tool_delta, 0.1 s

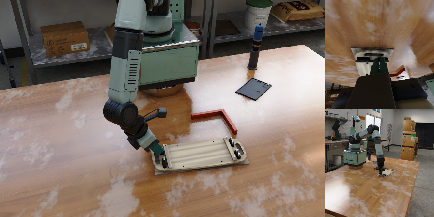R -15 737 783, 44 86 26, -49 -1 87, 6. Camera 1541, 0 59 81, 100 0 0

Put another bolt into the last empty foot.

R501500502500500500498
